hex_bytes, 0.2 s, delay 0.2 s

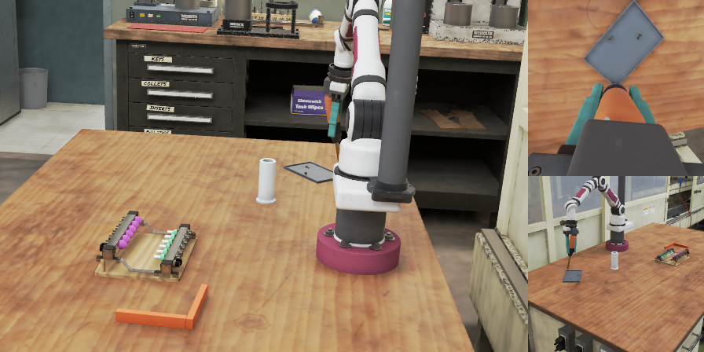R 207 515 1970, -5 99 13, 27 -11 96, 32. Camera 652, 1 31 95, 100 -5 0

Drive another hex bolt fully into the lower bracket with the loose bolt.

92077785E6B059477BFFF
